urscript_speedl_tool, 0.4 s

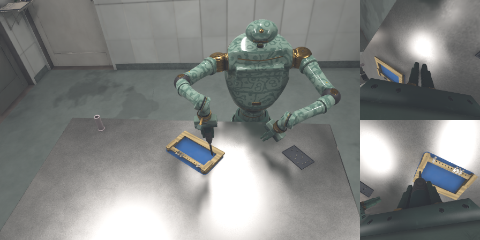R 34 1053 1048, 10 100 -2, -99 10 11, 35. L 343 1189 1127, -47 84 27, 55 52 -65, 8. Base. Camera 1282, -7 66 74, 99 11 0

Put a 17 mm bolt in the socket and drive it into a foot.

speedl(in_tool([0.050, 0.032, 0.032, -0.18, -0.02, 0.00]), a=5) # right
rq_move(196) # right
speedl(in_tool([0.021, 0.066, -0.025, -0.19, 0.02, -1.07]), a=5) # left
rq_move(234) # left
set_base([0.000, 0.000, 0.000])
